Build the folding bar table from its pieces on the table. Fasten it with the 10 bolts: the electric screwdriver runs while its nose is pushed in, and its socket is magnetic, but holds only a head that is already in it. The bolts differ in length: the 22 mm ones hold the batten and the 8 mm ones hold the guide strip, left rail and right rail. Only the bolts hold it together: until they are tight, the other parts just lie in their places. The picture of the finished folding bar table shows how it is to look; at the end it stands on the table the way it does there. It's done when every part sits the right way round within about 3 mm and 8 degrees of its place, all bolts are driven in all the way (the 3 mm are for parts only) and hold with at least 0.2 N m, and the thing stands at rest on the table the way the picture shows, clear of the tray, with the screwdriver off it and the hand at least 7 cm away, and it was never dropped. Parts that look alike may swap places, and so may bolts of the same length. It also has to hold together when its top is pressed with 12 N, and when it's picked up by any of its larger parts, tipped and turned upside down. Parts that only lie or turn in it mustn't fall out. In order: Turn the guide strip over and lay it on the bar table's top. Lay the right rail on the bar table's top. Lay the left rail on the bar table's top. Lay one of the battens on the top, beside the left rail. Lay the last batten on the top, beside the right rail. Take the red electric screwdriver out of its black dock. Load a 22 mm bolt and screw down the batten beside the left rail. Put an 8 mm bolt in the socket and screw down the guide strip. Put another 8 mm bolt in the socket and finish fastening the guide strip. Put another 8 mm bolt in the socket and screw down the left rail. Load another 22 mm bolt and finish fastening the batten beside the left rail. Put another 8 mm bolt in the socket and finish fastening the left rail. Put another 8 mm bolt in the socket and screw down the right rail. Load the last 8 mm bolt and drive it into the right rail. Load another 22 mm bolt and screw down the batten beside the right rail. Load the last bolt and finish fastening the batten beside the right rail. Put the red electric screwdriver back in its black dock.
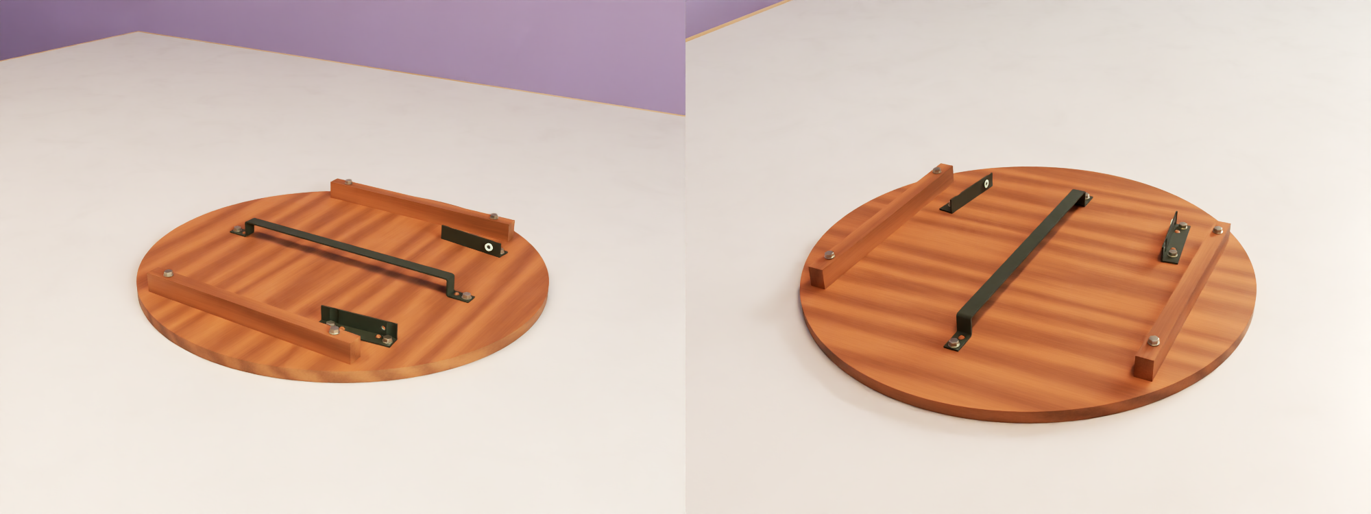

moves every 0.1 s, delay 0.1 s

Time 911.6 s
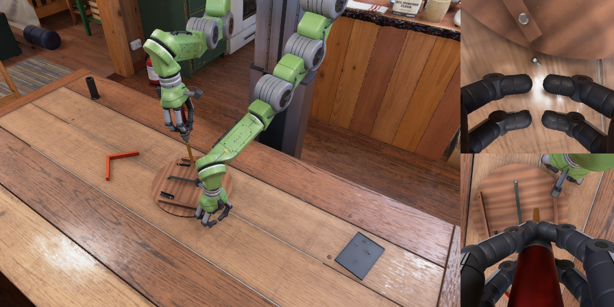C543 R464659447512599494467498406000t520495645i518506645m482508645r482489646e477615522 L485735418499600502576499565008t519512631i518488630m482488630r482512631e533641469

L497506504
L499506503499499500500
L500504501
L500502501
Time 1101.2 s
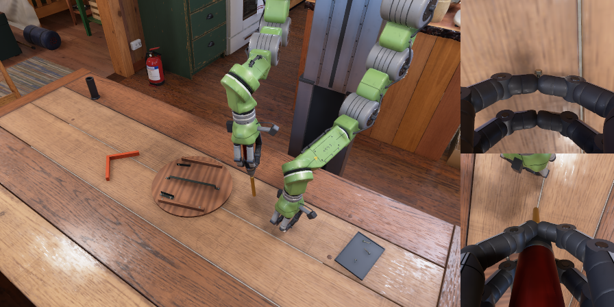C543 R515668419512599494466498406000t520495645i518506645m482508645r482489646e528618495 L545731411497600503432500426000t518507630i518494631m482494631r482507630e602654461

R504499499 L498491499512479507500
R504499499 L498492498514474508500
R504499499 L498493498516472509500
R504498499 L498494498517471509500
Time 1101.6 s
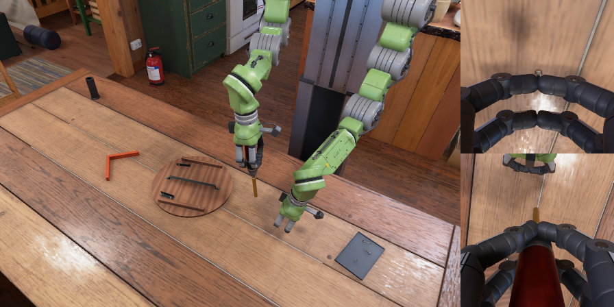C543 R516669418512599494466498406000t520495645i518506645m482508645r482489646e528618495 L544728410482597519461510409000t518507630i518494631m482494631r482507630e603652457

R505498499 L498495498518470508500
R504498499 L498495499519471507500
R504499499 L498495499519471506500
R504499499 L498495499520471505500
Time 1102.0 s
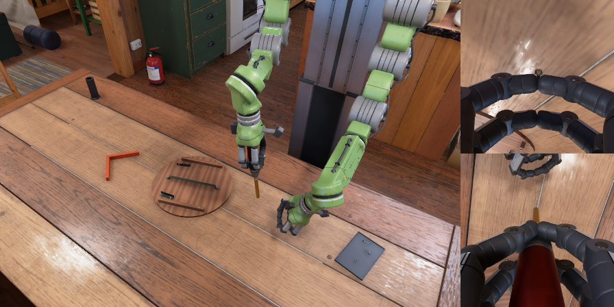C543 R517668417512599494466498406000t520495645i518506645m482508645r482489646e529617494 L542726409464588531494531405000t518507630i518494631m482494631r482507630e605652454

R504498499 L498495499521472505500
R504498499499500500500 L497495499521473505500
R504498499 L498495499522473505500
R504499499 L498495500523473504500
